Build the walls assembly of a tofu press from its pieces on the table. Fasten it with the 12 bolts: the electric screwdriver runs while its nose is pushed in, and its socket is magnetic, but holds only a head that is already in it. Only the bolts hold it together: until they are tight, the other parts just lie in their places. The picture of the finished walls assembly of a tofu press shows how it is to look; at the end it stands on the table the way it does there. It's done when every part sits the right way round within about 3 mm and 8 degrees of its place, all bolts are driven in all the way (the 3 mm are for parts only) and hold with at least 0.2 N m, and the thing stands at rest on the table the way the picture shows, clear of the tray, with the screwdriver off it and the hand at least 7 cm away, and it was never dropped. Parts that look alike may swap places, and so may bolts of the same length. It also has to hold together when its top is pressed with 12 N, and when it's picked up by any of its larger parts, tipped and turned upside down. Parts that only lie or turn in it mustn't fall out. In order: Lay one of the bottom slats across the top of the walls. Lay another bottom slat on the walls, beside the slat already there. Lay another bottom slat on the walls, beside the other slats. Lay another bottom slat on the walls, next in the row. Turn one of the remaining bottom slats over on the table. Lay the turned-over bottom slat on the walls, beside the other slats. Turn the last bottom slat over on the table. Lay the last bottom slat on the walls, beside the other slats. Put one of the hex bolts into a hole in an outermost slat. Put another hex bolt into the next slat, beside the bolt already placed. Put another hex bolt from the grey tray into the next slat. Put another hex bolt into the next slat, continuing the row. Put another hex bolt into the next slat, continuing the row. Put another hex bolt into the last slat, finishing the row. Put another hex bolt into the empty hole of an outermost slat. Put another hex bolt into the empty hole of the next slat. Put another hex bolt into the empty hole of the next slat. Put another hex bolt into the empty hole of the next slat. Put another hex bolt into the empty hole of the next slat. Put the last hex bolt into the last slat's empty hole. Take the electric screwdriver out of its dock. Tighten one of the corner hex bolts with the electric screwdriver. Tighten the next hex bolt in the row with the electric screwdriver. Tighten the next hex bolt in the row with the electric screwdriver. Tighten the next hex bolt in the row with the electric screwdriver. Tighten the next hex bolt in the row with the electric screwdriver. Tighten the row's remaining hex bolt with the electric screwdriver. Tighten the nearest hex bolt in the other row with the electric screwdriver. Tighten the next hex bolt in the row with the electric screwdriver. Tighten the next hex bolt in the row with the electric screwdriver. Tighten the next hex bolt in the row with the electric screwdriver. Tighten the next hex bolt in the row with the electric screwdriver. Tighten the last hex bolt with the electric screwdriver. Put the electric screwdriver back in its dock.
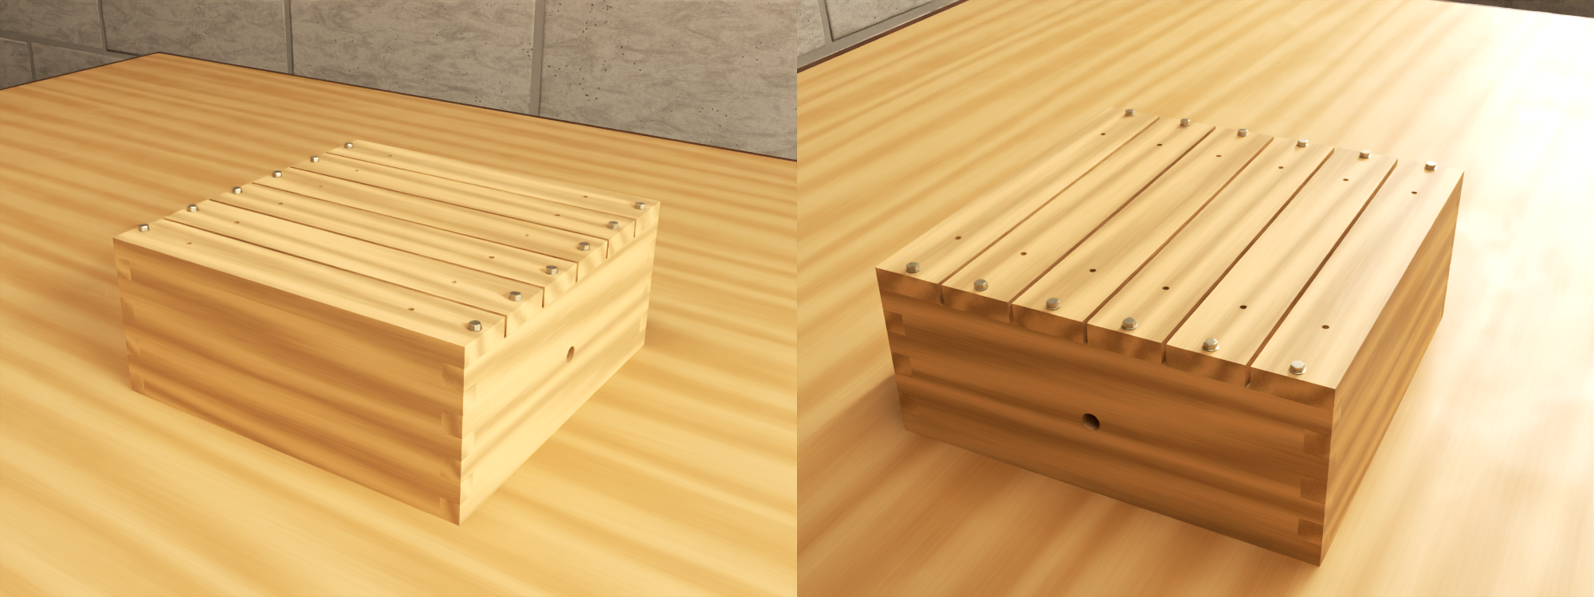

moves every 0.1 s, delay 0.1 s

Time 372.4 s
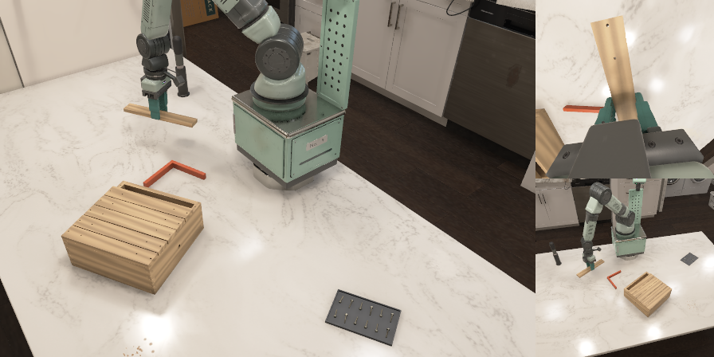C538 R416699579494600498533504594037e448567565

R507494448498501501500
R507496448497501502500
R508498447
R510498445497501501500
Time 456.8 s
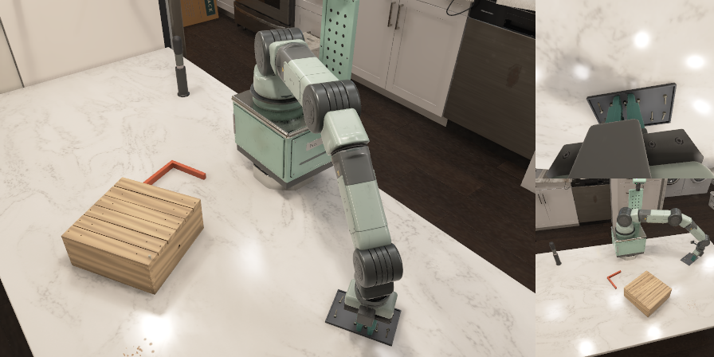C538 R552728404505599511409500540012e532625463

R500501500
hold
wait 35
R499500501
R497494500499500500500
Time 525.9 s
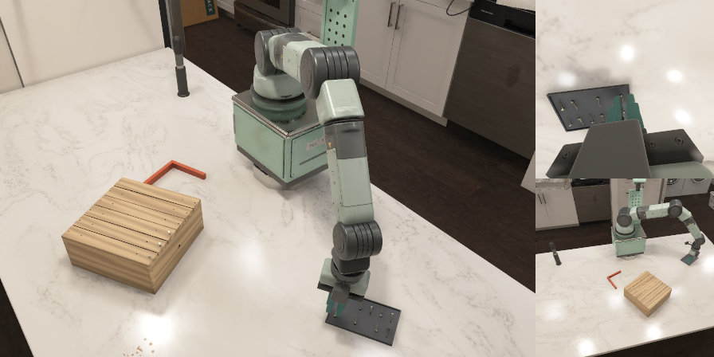C538 R536723411490599506405489531011e530608466

hold
hold
hold
hold
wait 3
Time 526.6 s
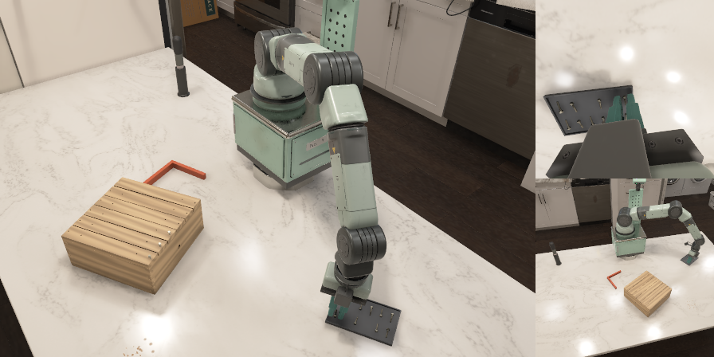C538 R537725411489599506405488530011e532610466

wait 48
R499503499499500500500
R499505498
R499506499
R500505499
R500504499
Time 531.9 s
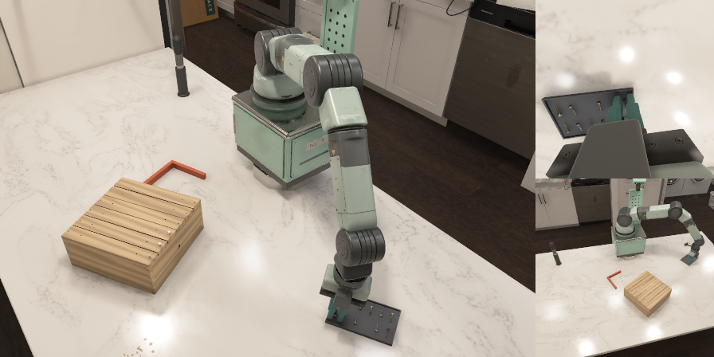C538 R537727411489599506405488530011e532612465

R500503500
R500503500
R500503500
hold
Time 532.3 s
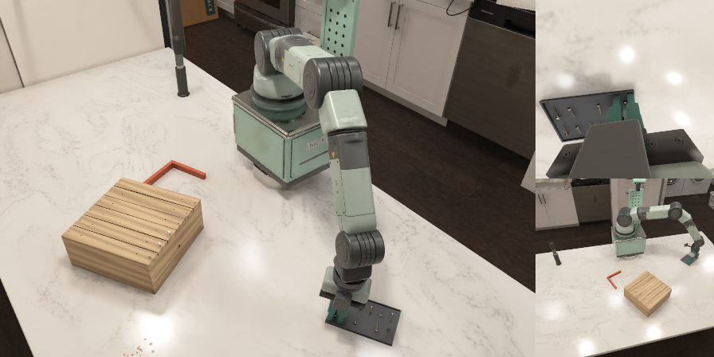C538 R537728411489599506405488530011e532613465

hold
R500502500
R500502500500500500489
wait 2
R500502501
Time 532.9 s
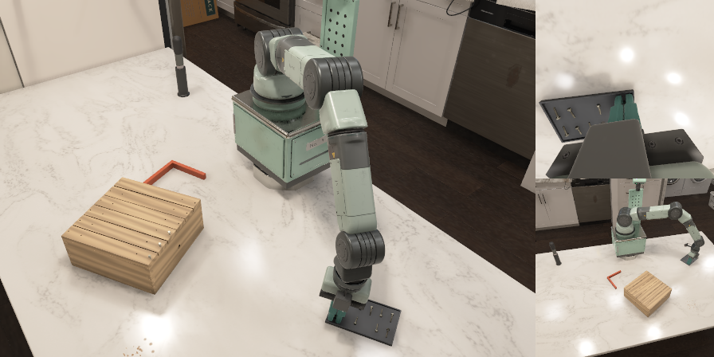C538 R536728411489599505405488530006e532613465

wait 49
R500501501
R498496501499499500500
R495488501499499499500
R485480501496499496500
R475478502494499493500
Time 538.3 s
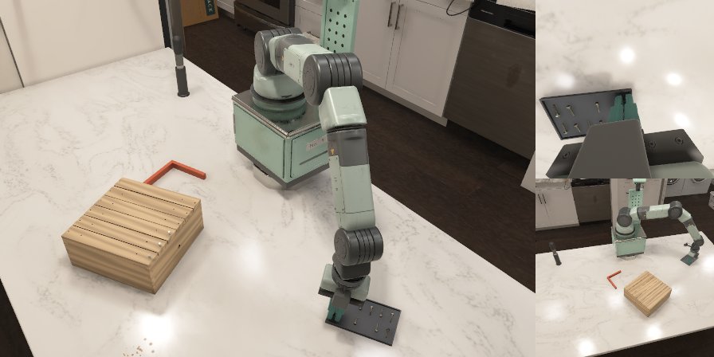C538 R535725411490599504405489529006e531610466

R465474502492498492500
R462472504490497492500
R459471505489497491500
R459471506488497492500
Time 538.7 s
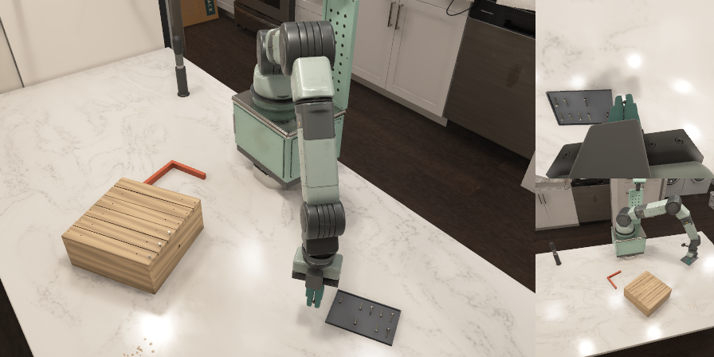C538 R522715412500600492404502527006e516594469

R458473509487497493500
R457474513485497494500
R455478516484497495500
R455482517483497496500
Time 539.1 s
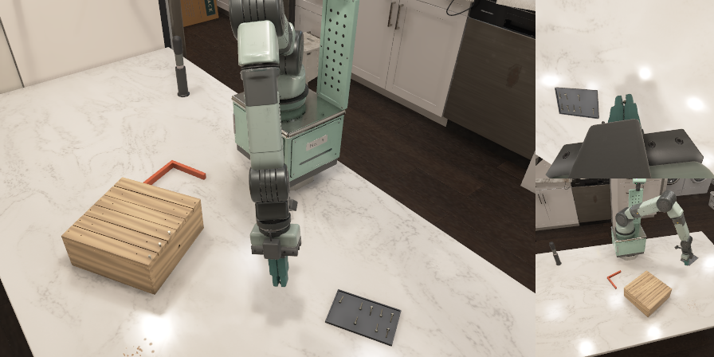C538 R504703417511596472404517521006e492580479

R455487518482498497500
R457490520482498498500
R460494522482499500500
R461496524481499501500e450510536
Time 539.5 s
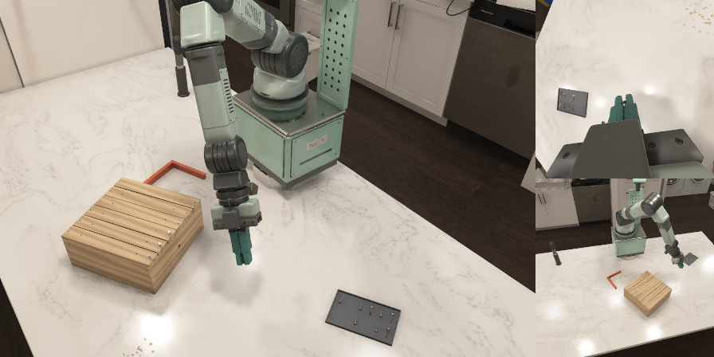C538 R483696426515583447404525511006e459578499

R463497525481500503500
R465497526482500504500
R465498526482501506500e462519533
R466500525482502506500
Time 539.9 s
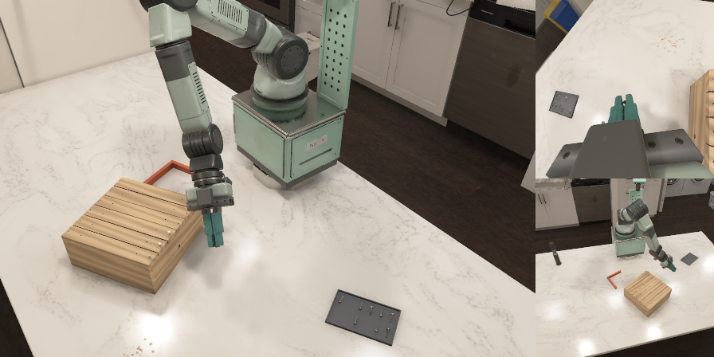C538 R467695437511566426402521504006e443583514

R469500526482502507500
R470499528483502508500
R474498528484503509500
R477499529485504510500
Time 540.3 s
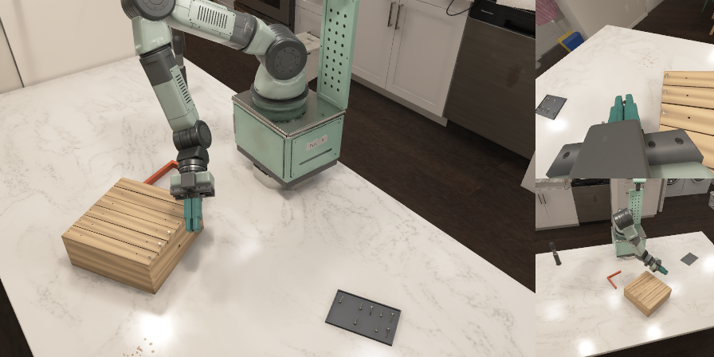C538 R456694447504549413401512502006e433591524

R481500525487504509500
R485502520490503507500
R490506513493502505500
R495508507496501503500
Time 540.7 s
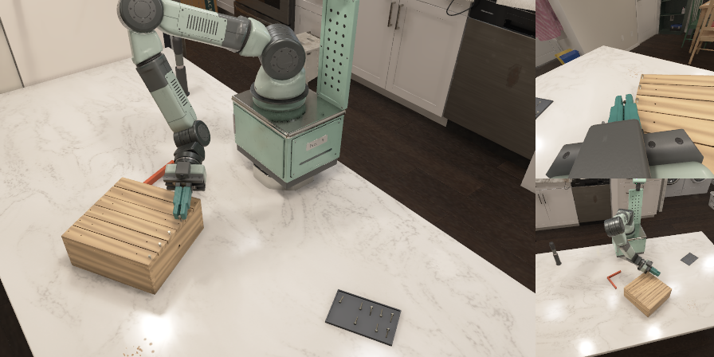C538 R448694458494532405400500507006e426601534

R498506503
hold
hold
hold
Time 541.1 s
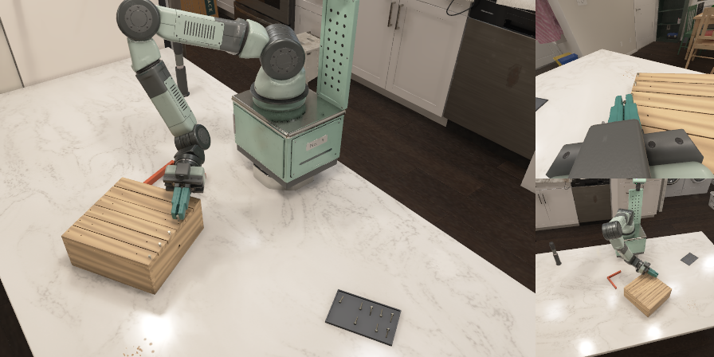C538 R447696460492528404400497507006e424606536

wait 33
R500501500
R499502500
R499503500
R499504500
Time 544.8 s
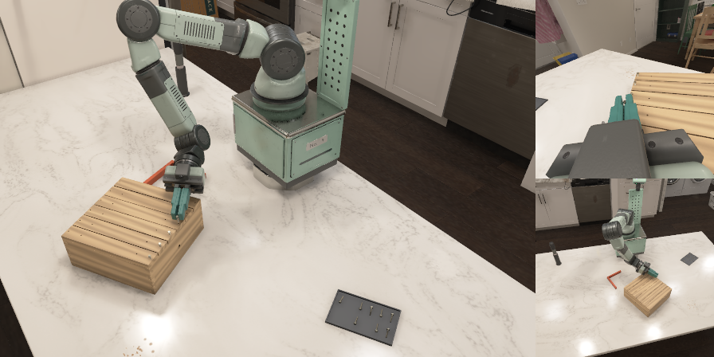C538 R446697460492528404400497507006e424606536

R500504500
R500503500
R500502500
hold
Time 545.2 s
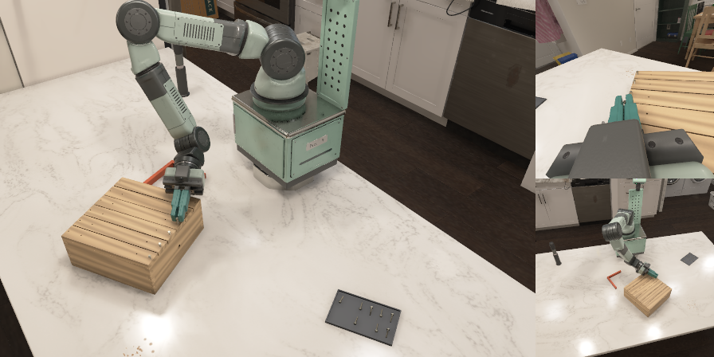C538 R446698460492528404400497507006e423608536

R500502500
hold
hold
hold
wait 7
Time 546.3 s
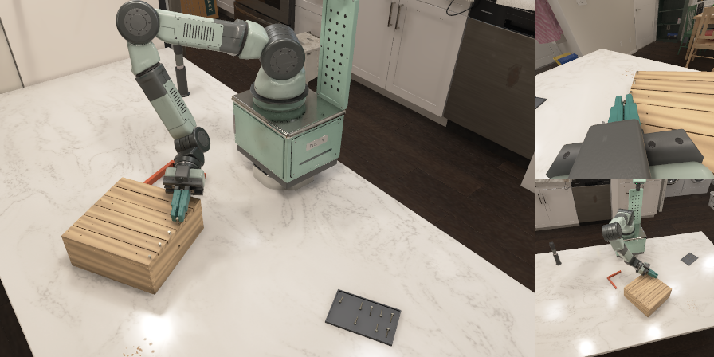C538 R446698460492528404400497507006e423608536

hold
hold
hold
hold
hold
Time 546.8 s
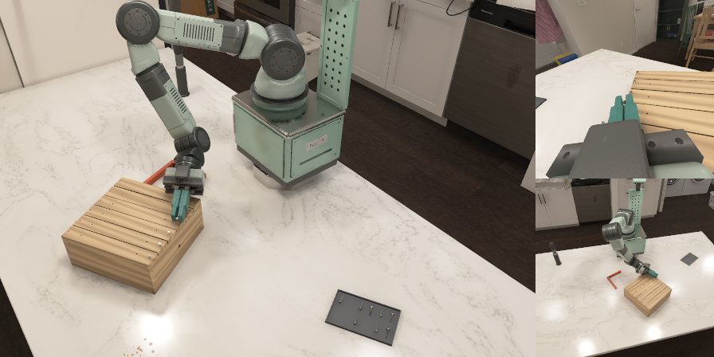C538 R446698460492528404400497507006e423608536

hold
hold
hold
hold
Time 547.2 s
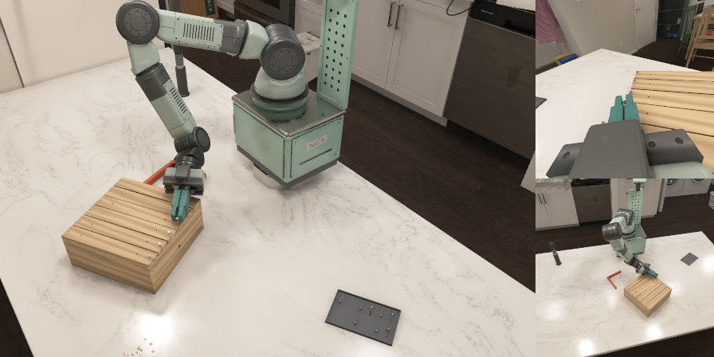C538 R446698460492528404400497507006e423608536

hold
hold
hold
hold
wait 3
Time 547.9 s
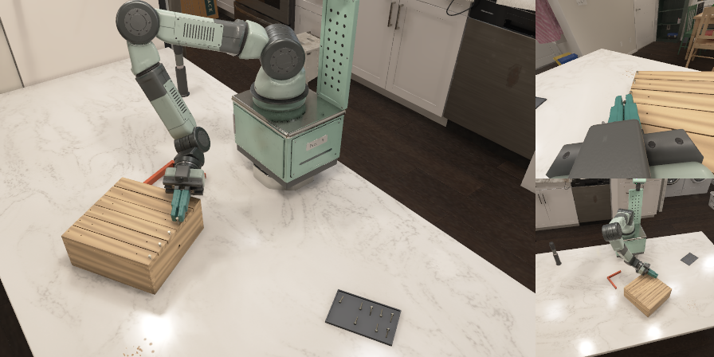C538 R446698460492528404400497507006e423608536

hold
hold
hold
hold
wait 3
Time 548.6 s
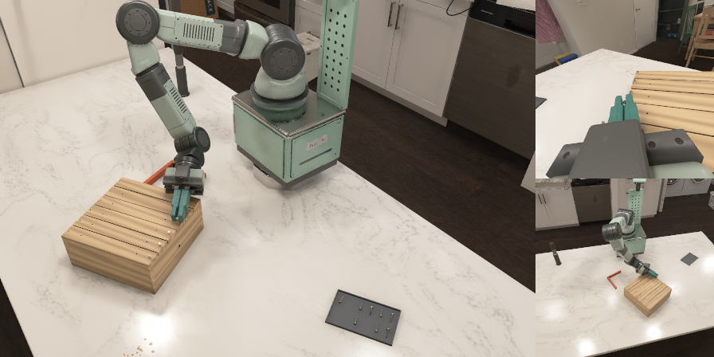C538 R446698460492528404400497507006e423608536

hold
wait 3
R500501500
hold
hold
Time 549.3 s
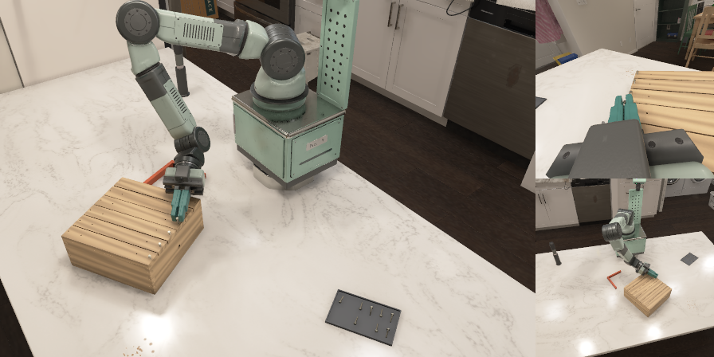C538 R446699460492528404400497507006e423608536

hold
R500500501
R500501501
R500501500
R500501500
R500501500
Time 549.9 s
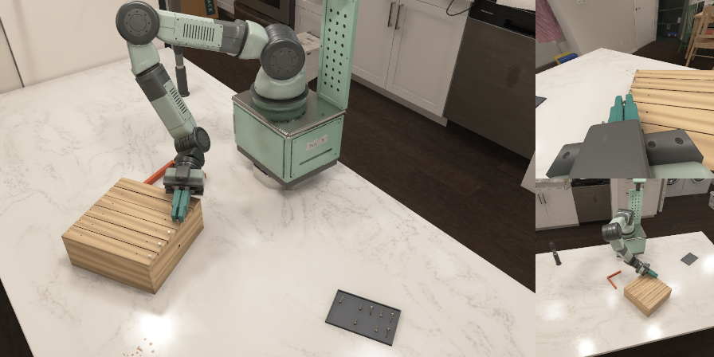C538 R446699460492528404400497507006e423608536

hold
R500501500
hold
hold
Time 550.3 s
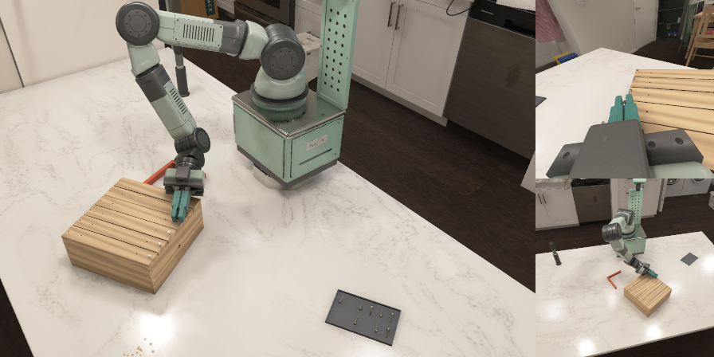C538 R446699460492528404400497507006e423609536

hold
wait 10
R500500500500500500515
R500500500500500500506
hold
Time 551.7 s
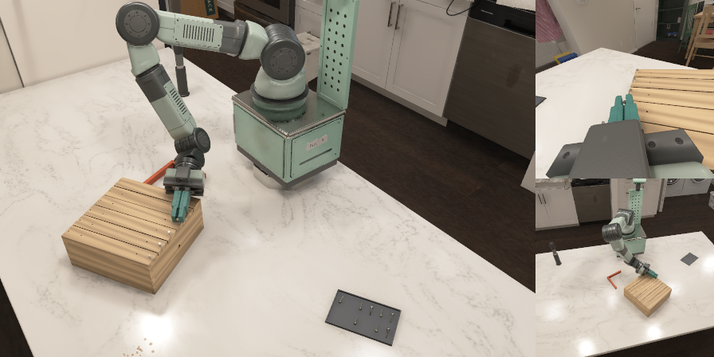C538 R446699460492528404400497507006e423609536

hold
hold
hold
hold
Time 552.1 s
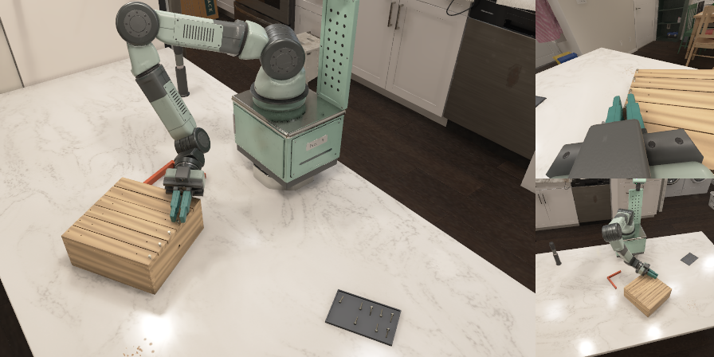C538 R446699460492528404400497507012e423609536

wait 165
R500499500
R500493500
R501486498501500501500
R505483494503497504500
R510484489506494507500
